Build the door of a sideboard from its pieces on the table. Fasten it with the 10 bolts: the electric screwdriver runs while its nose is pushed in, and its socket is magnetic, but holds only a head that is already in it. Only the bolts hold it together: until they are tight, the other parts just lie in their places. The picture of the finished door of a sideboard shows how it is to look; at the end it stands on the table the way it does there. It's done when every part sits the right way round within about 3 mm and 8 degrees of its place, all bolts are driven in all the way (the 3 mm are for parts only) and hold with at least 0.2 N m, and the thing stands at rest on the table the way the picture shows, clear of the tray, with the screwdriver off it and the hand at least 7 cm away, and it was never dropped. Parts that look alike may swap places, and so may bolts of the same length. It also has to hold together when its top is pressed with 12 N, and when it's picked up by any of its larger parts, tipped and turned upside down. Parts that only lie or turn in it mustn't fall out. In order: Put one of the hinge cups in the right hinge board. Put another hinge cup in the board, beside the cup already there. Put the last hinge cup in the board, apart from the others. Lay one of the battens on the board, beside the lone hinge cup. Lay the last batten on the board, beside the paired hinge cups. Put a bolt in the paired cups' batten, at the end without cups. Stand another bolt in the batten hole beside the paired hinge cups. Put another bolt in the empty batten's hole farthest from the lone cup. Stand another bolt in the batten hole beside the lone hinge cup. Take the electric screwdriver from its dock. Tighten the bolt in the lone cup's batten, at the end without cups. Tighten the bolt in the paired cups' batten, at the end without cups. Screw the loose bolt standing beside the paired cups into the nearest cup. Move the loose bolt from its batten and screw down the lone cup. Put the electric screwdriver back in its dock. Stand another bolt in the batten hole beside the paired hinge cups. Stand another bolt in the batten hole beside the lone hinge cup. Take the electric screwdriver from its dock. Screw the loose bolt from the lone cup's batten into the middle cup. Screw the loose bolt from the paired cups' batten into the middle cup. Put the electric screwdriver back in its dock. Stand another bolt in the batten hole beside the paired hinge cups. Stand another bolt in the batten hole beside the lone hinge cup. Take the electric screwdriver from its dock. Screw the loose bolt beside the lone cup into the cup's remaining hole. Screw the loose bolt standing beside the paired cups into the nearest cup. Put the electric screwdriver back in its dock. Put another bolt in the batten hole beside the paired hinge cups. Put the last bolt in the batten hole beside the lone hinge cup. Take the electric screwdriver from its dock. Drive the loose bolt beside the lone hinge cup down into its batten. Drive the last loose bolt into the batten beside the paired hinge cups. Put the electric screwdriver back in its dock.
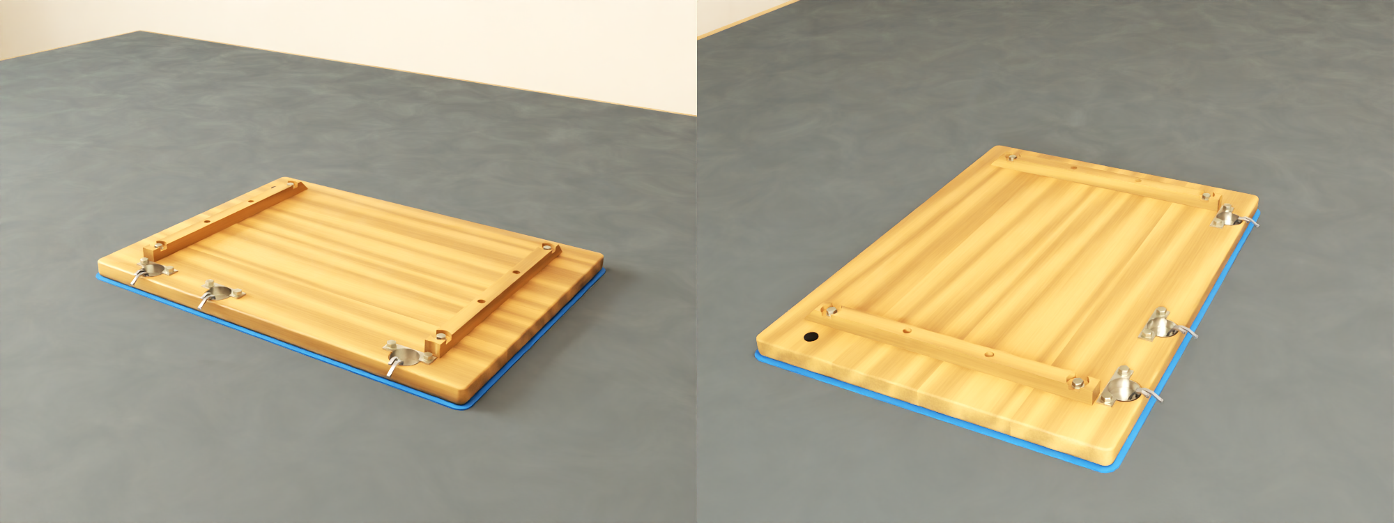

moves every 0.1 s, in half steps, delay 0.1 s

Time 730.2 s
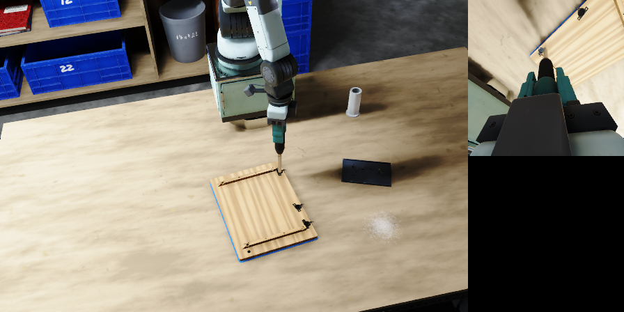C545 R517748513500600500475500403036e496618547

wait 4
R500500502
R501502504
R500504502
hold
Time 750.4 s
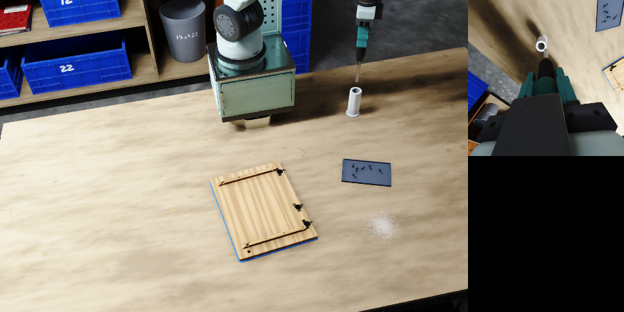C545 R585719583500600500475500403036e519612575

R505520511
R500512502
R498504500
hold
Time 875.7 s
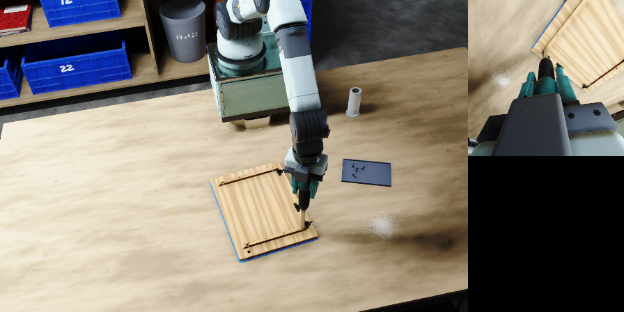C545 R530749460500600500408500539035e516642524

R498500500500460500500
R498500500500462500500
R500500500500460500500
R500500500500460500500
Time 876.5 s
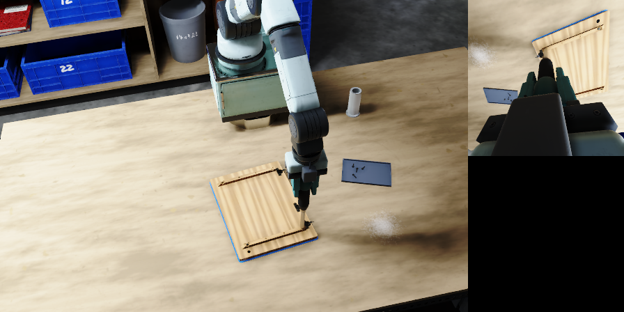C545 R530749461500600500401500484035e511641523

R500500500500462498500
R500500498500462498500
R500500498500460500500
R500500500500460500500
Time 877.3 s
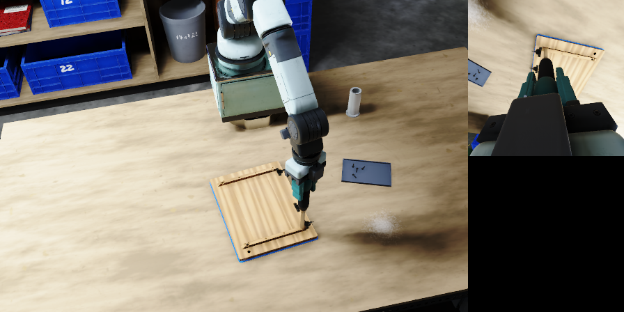C545 R530750460500600500424500435035e506642521

hold
hold
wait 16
R500500500500484500500
R502498500500456500500
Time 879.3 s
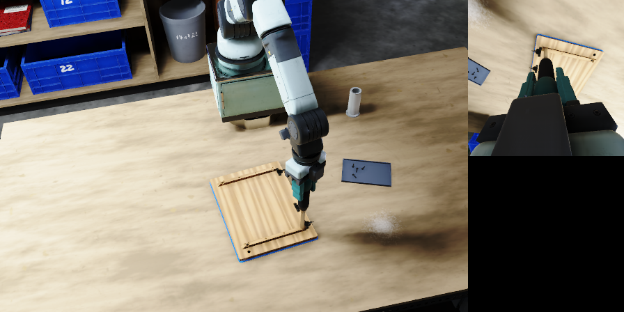C545 R530750460500600500425500434035e506642521

R502498500500436500500
R500498500500430500500
R500496500500442500500
R500492500500462500500
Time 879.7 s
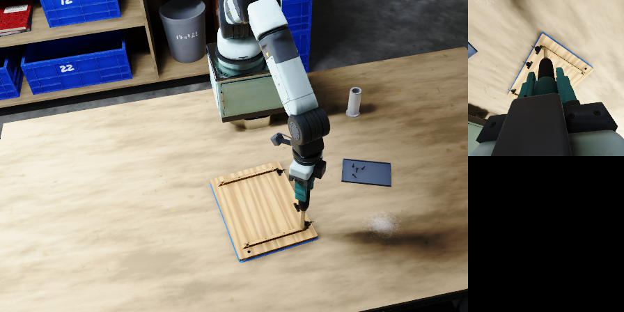C545 R530750460499600500457500410035e503643520

R500488500500480500500
R500482500
R500478500
R500474500
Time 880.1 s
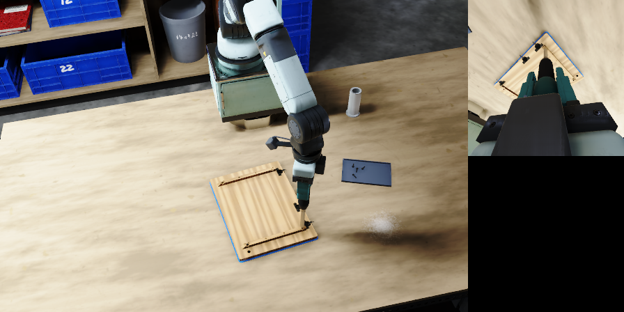C545 R530748461500600500475500403035e501642521

R499476504
R500480510
R500484525
R498486544
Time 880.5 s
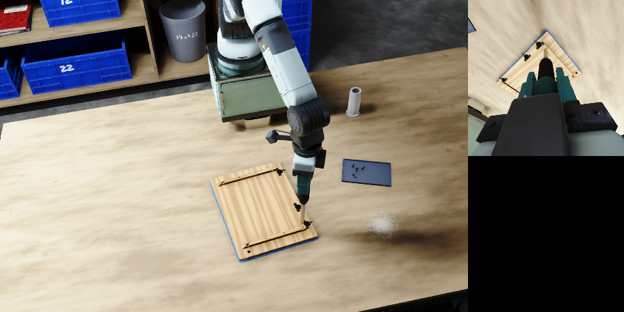C545 R530743462500600500474500403035e500639523

R495496557
R495508559
R496520552
R498524535
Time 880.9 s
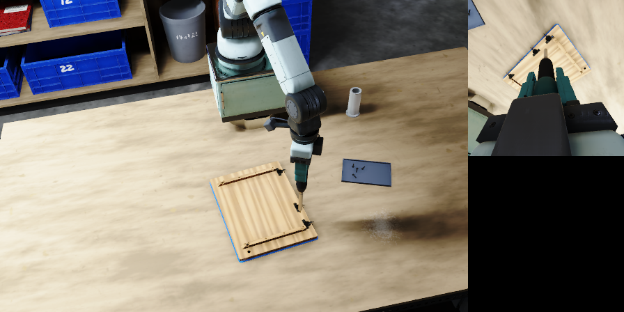C545 R529743472500600500474500403035e500633528

R498522519
R500516508
R500508502
R500502500
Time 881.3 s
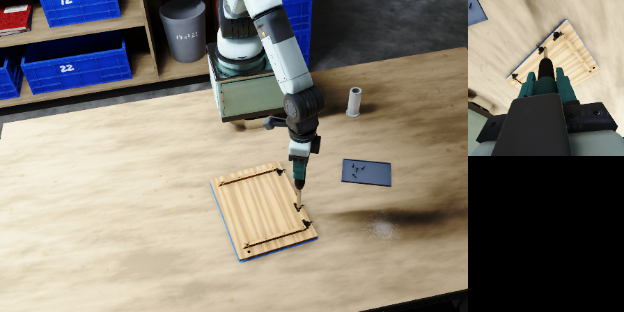C545 R529748477500600500474500403035e500633529

hold
hold
hold
hold
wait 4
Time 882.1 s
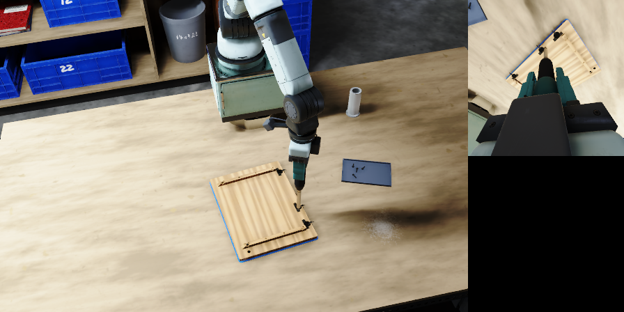C545 R529748477500600500474500403035e500633529

hold
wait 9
R500500500
R502502500
R500504500
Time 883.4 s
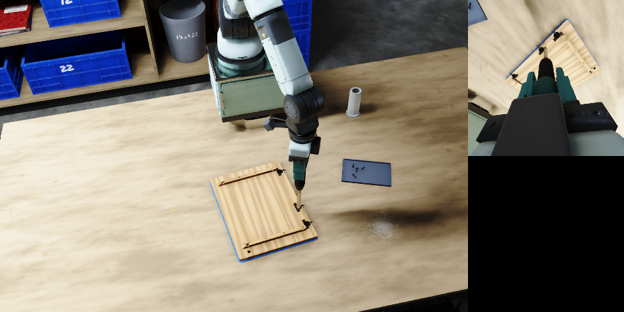C545 R529748477500600500474500403035e500633528

R500502500
R500502500
R500502500
R500502500
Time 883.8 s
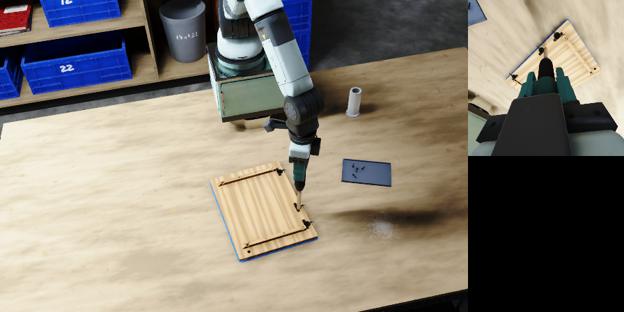C545 R529749477500600500474500403035e500633528

R500502500
R500502500
R500502500
R500502500
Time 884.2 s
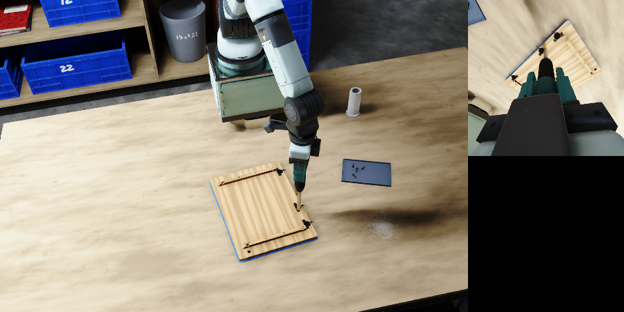C545 R529750477500600500474500403035e501634528

hold
R500502500
hold
R500502500
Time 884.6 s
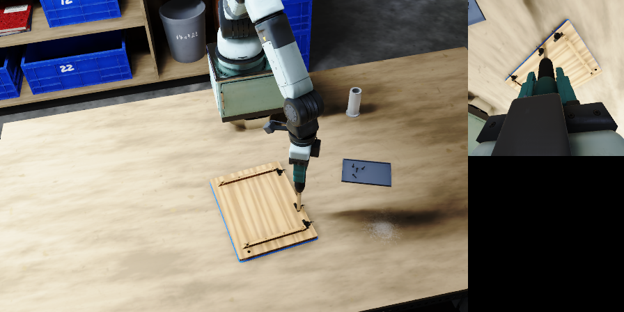C545 R529751477500600500474500403035e501634527

hold
R500502500
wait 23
R500504500
R500506500
R500508500
hold
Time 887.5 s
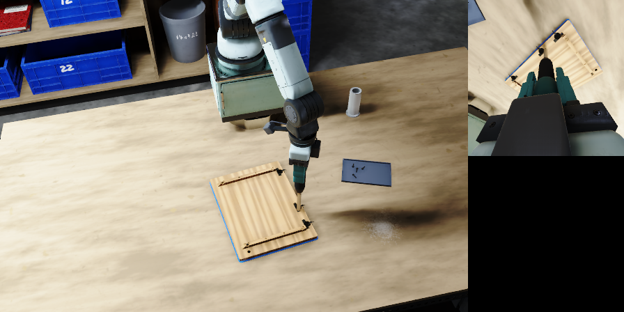C545 R529751477499600500474500403035e501634527

R500506500
R500506500
R500508500
hold
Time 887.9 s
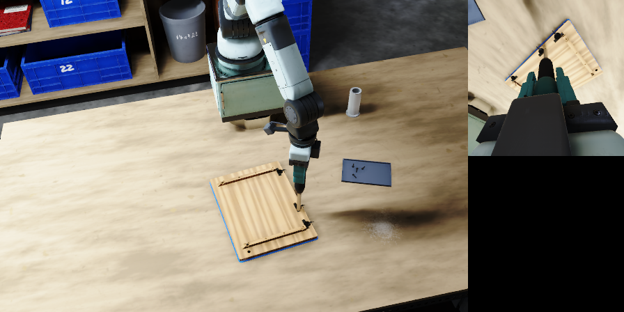C545 R529752477499600501474500403035e501635527

hold
R500508500
hold
hold
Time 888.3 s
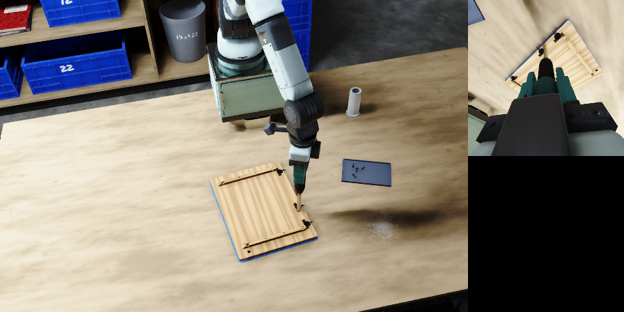C545 R529752477499600501474500403035e501635527

hold
hold
R500508500
hold
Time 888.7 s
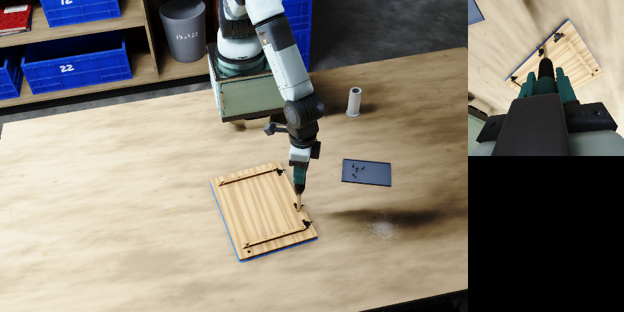C545 R529752477499600501474500403035e501635527

hold
hold
R500508500
hold
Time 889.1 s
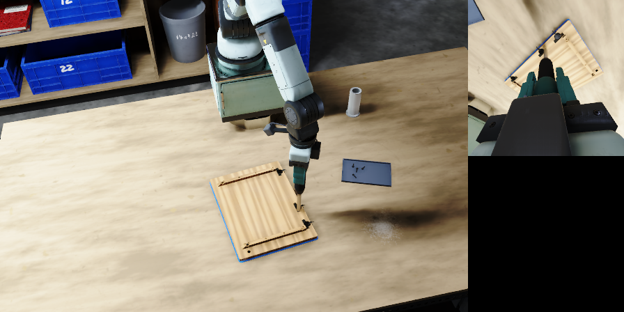C545 R529752477499600501474500403035e501635526

hold
hold
R500508500
hold
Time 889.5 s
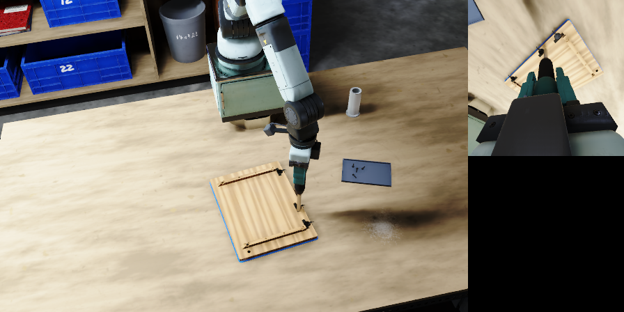C545 R529752477499600501474500403035e501635526

hold
hold
R500508500
hold
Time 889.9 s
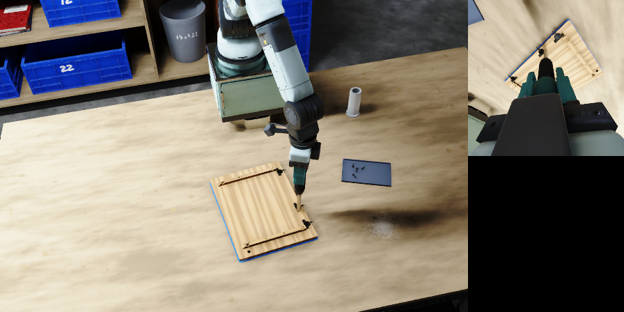C545 R529753477499600501474501403035e501635526

hold
R500508500
hold
hold
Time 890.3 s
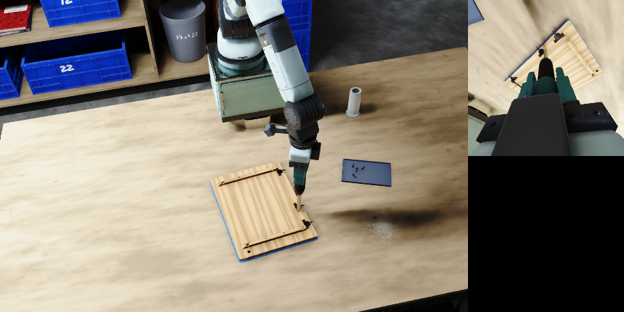C545 R529753477499600501474501403035e501635526

R498508500
hold
R500508500
R500508500
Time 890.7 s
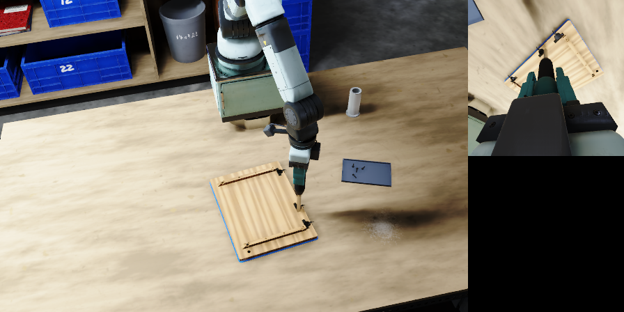C545 R529753477500600501474501403035e501635526

hold
hold
hold
R500508500
